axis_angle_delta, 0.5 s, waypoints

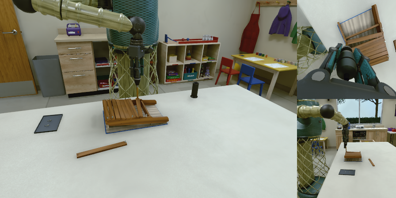R 541 20 212, 0 0 -100, 89 -46 0, 35. Base. Camera 1463 4 517, -89 8 -45, 8 100 2

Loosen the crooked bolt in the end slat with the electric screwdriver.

position: 0.0 0.0 0.1; rotation: 0.01 0.03 1.00 2.8; gripper: 2.5
base: 0.0 0.0 0.0
